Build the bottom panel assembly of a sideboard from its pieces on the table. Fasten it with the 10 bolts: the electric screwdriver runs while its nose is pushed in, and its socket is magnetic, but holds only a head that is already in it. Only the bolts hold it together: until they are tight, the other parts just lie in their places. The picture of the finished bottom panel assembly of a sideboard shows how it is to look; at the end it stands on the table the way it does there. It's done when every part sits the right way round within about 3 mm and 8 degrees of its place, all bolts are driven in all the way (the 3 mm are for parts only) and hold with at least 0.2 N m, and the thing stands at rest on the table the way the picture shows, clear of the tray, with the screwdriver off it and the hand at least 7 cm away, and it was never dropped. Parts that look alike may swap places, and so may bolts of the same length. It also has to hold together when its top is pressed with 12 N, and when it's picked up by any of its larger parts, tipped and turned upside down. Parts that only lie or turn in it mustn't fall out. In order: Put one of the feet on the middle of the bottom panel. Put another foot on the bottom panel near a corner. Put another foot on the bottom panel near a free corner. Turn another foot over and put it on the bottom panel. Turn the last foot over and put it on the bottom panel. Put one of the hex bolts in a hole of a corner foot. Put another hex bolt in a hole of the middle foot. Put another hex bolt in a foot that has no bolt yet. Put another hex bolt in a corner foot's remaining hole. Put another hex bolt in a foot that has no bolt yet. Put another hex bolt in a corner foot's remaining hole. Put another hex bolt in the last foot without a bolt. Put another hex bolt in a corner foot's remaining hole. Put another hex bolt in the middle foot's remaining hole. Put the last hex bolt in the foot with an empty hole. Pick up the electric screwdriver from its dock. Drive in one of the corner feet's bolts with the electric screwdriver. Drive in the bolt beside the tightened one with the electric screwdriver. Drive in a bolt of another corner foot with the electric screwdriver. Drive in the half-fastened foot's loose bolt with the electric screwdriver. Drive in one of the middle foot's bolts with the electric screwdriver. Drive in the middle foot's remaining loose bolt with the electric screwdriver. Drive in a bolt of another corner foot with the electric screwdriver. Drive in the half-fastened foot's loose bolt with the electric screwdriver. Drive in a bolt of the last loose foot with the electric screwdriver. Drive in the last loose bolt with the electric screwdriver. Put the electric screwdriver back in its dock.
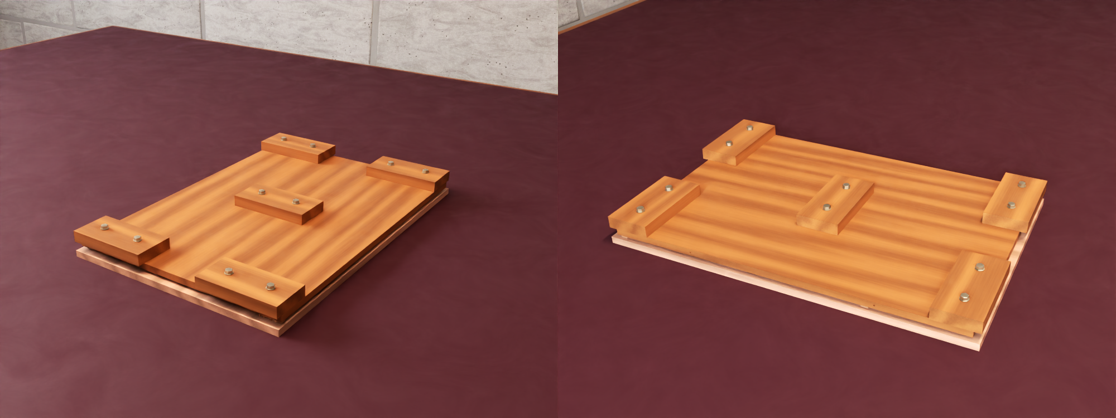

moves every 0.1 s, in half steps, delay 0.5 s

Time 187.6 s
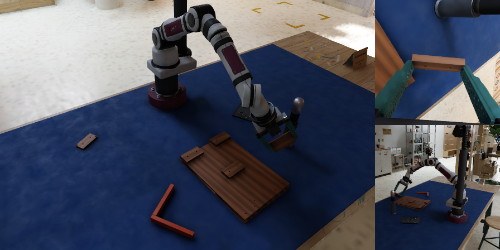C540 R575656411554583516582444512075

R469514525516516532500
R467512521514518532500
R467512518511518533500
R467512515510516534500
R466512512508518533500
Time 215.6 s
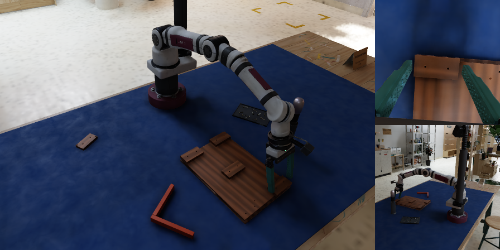C540 R570676386516596479420501440080

R397484536517492515500
R397486536517492515500
R397488536517492515500
R395488535515494516500
R395490535515494516500
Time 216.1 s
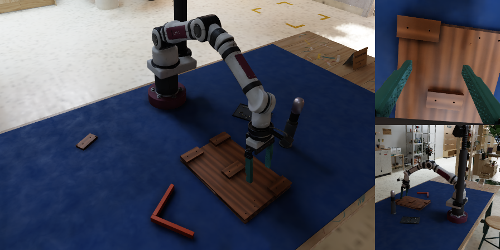C540 R551670392511599488423501436080

R395490535515492516500
R395492535515492516500
R395494535515492516500
R395496535515494516500
R395496535513494517500
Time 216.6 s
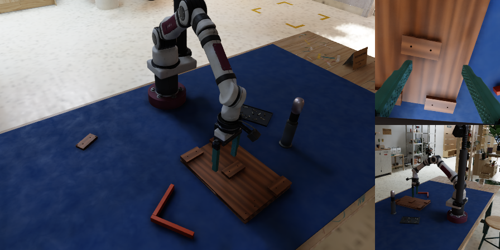C540 R525667401500600501427500431080

R395496535513492517500
R396498533514492518500
R396500533514492518500
R395500535514492518500
R395502535513492517500
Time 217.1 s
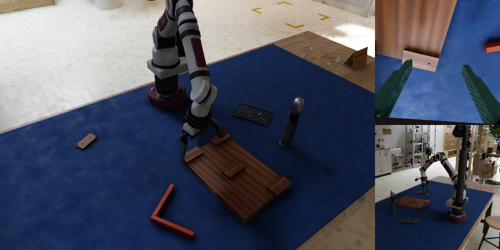C540 R498665410488598512432500427080

R396504533513494517500
R395504535513494517500
R395504535511492518500
R395506535511492518500
R396508533511492518500
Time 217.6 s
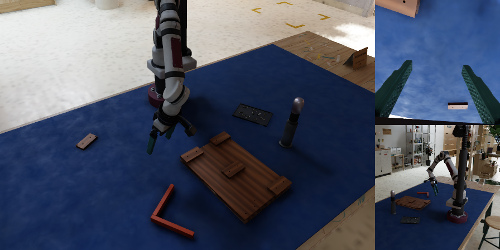C540 R472665419474594521437500422080

R395510535511492518500
R395512535511492518500
R396512533511492518500
R396514533510492520500
R399516533509492519500
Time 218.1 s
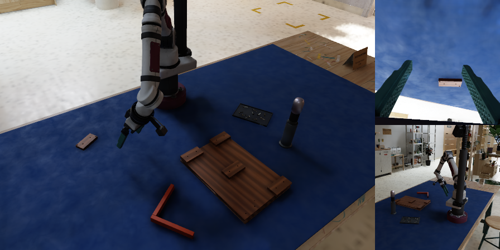C540 R445666428460587528442500418080

R408520531507492518500
R420518528507492515500
R444516519505494511500
R466510510502498507500
R485504504502498504500
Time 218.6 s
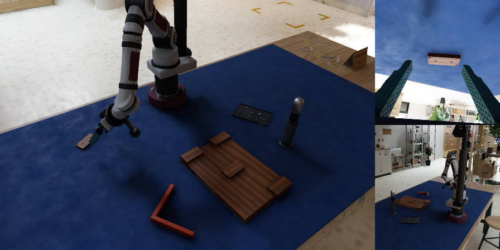C540 R419670437446578533448500415080

hold
hold
hold
hold
hold
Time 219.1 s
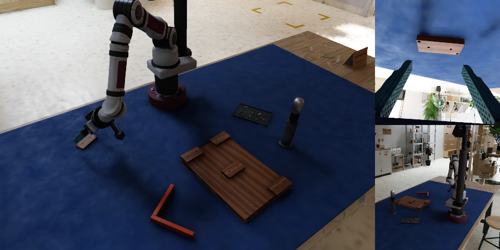C540 R404674442439571534451500413080

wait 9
R500502500
R500504500
R498510499
R500520500
R500528500
R501528498
R501524498
R501520498
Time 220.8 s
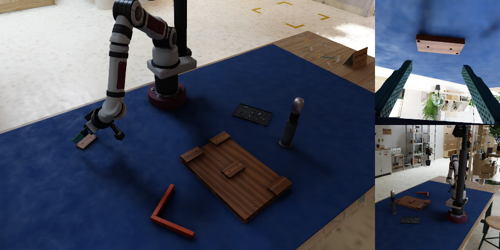C540 R404674442438571534452500412080

R500516500
R500510500
hold
R500502500
R500500500500502500460
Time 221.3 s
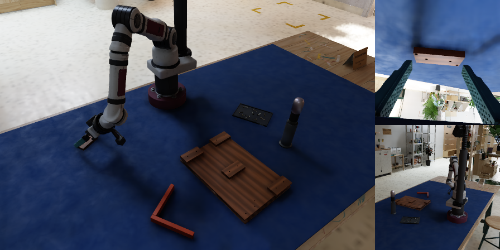C540 R404680442438571534451500413080

R500500500500502500460
R500500500500500500460
R500500500500498500490
R500500500500500500490
R500500500500500500490
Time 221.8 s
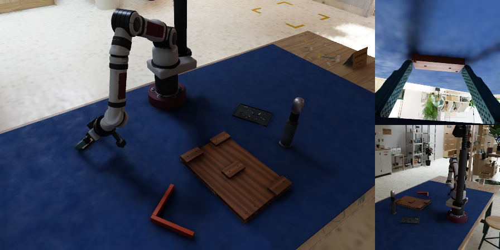C540 R404682442438571534452500412080

hold
hold
hold
hold
hold
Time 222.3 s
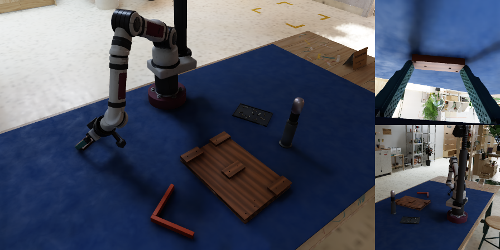C540 R404682442438571534451500413075

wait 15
R502494501
R502484501
R503480500498500499500
R508482496498500496500
R524480491496498492500
R546470484492498484500
R567464480488496476500
R581464477485496469500
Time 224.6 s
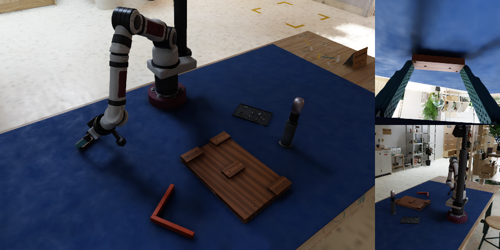C540 R404680442438571534452499413075

R588466475485494467500
R589470473486494465500
R589474473486494465500
R590480472484494464500
R593484471486494462500
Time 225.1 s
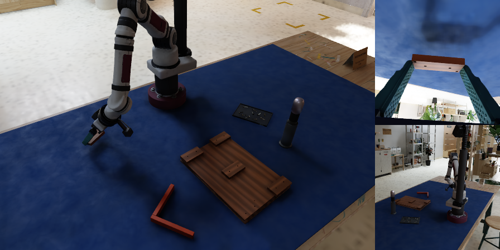C540 R415673438447581526454499411075

R595486473486494462500
R593488471486494462500
R593490471486492462500
R593492471486492462500
R590496472487494463500
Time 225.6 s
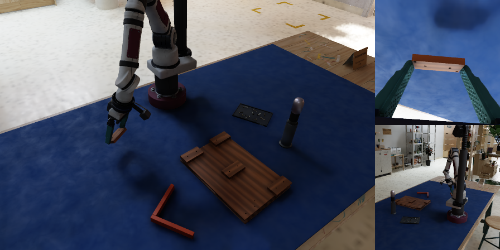C540 R438666431472595512459499409075

R591498470487494463500
R591500470488494462500
R590504472487492461500
R590506472487492461500
R591510470488494462500
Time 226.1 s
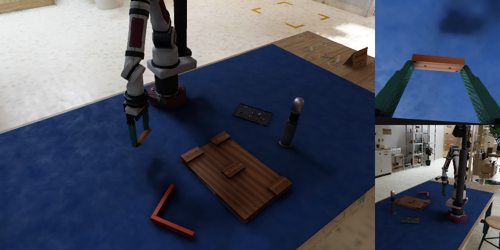C540 R461663425502600500465500406075

R591514470488494462500
R590518472488494462500
R590524472488494462500
R586528474490494463500
R579532476490496466500
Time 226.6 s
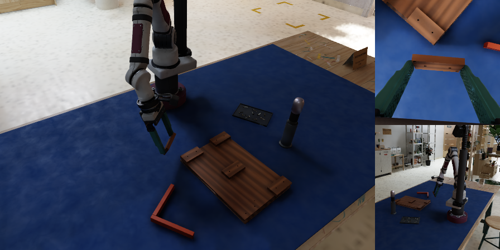C540 R484664418533594491471501404075

R561528481492498474500
R539520487493498482500
R520512493497498490500
hold
R503502500
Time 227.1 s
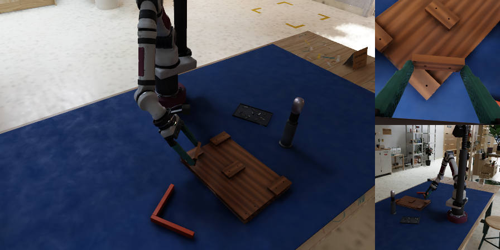C540 R507671411561578487477502403075

hold
hold
hold
hold
hold
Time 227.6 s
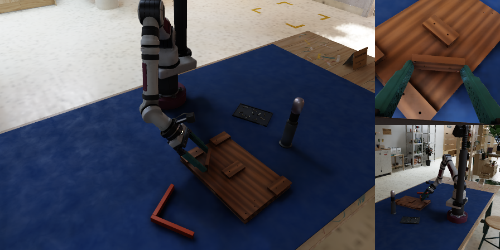C540 R514675409569571486479501402075

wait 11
R500504500
R500508500
R500512500
R500516500
R500512500
R500506500500502500500
R500502500
R500502500500500500514
hold
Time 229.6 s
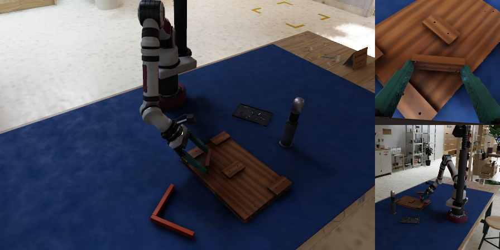C540 R514676409569571486479502402075

hold
hold
hold
hold
hold
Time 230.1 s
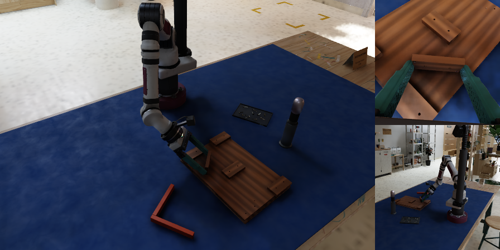C540 R514678409569571486478501402075

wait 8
R500500500500500503500
R500500500501500508500
R502500501506500519500
R502500501508500530500
R502500501508500536500
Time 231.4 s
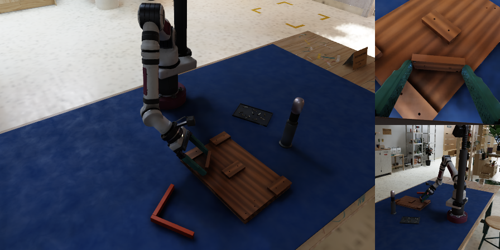C540 R514678409569571486478501402080

R500500500507500538500
R501500498507500538500
R503500500509500539500
R503498500509500539500
R501500498508500540500
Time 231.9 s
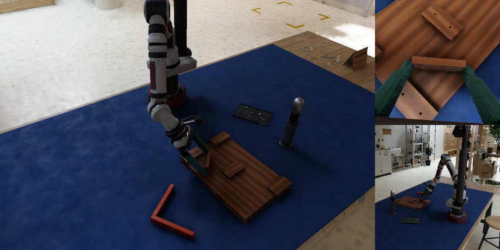C540 R515678409557581489478502402080

R500500500508500540500
R500500500509500539500
R500500500509500539500
R500500500508500540500
R500500500506500539500
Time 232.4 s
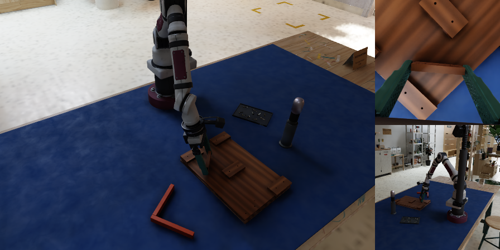C540 R515677408527596495478501402080

R500500500506500539500
R501500498508500540500
R501500498509500539500
R502500501508500536500
R502500501506500532500
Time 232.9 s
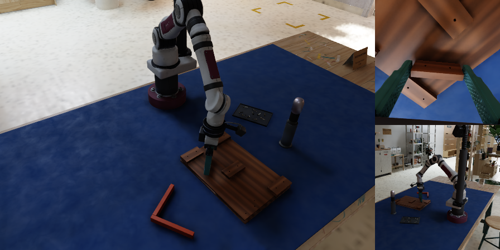C540 R516677408492600502478501402080

R502500501504500525500
R500500500502500514500
R500500500501500506500
hold
hold
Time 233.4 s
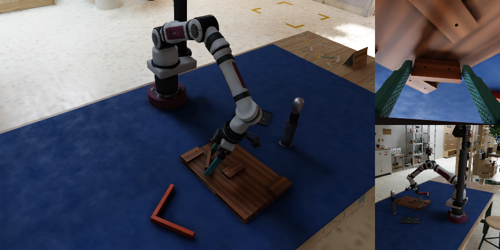C540 R517677408460591509478500403080

hold
hold
hold
hold
hold
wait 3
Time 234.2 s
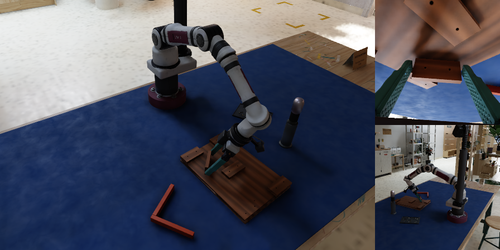C540 R517677408452587511477499403080

hold
hold
hold
R500500500500500500460
R500500500500500500460
R500500500500500500460
R500500500500500500490
R500500500500500500490
R500500500500500500490
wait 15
R500498500
R500490500
R501486498
R504486495500500497500
R507486488497504490500
R514480478495510479500
R518476469493514472500
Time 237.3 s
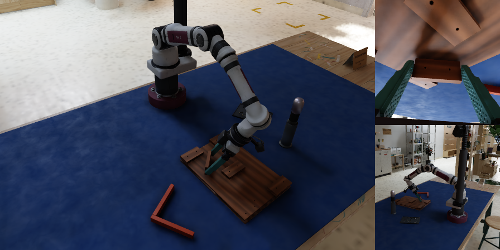C540 R517677408452587511477499403075

R522476467491514468500
R523480465489514465500
R524484463489516465500
R526486462488516466500
R526488462485516467500
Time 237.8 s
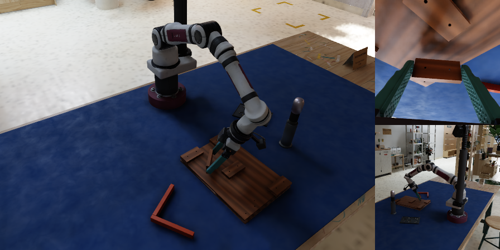C540 R518673406458590511474499403075

R526490462483516465500
R524492463483516465500
R524494463484516468500
R524496463484516468500
R526498462482516467500
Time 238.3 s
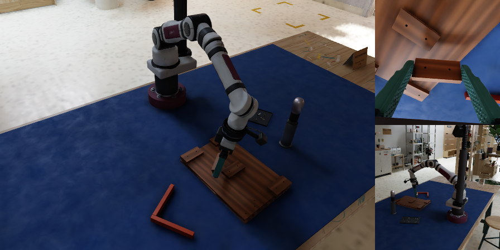C540 R524668397487599506461501408075

R527502463479516467500
R528504466478516469500
R528504466478516469500
R528506466477516471500
R529508464477516471500
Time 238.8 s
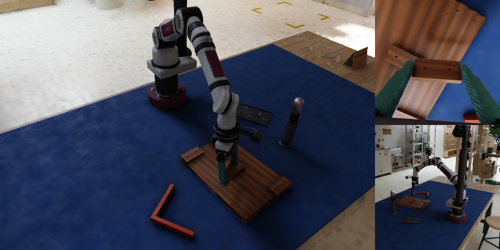C540 R530666387516598492449501414075

R528510466476518472500
R526512465476518472500
R525516466476516475500
R528518466473516475500
R528520466472516477500
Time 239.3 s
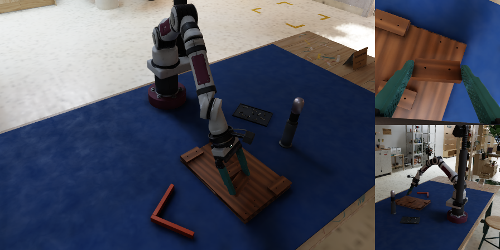C540 R537667378539587470437502422075

R525524466472516477500
R522524469474514481500
R515520479482510487500
R508514489490506493500
R502506497495504496500
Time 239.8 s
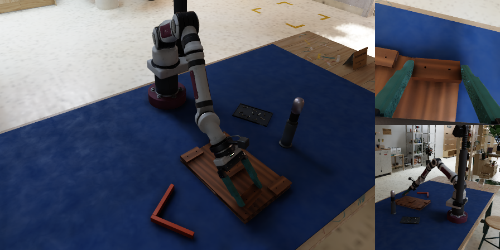C540 R545671369552568448427503432075

hold
R502502501
hold
hold
hold
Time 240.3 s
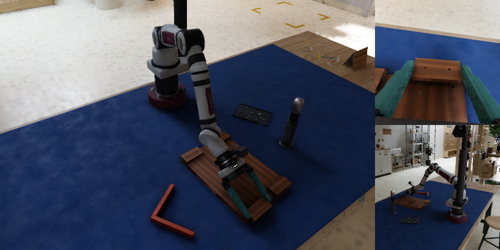C540 R549676363554550432421502439075

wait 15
R497500500
R493500502
R485502507
R480504510500500503500
R480506510
R482506507
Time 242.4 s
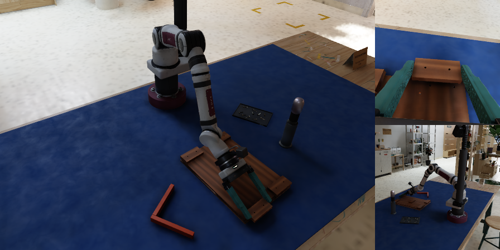C540 R549676363553549431420502440075

R488504506
R495502504
hold
hold
hold
